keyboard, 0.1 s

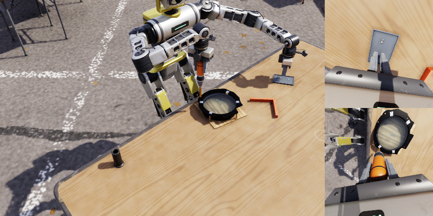R 115 918 1237, 0 100 0, 85 0 -53, 36. L 615 1143 1452, 0 100 -1, -33 -1 -94, 9. Base. Camera 1188, -5 68 73, 100 8 0

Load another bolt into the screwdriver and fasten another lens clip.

R> x10 L> f2
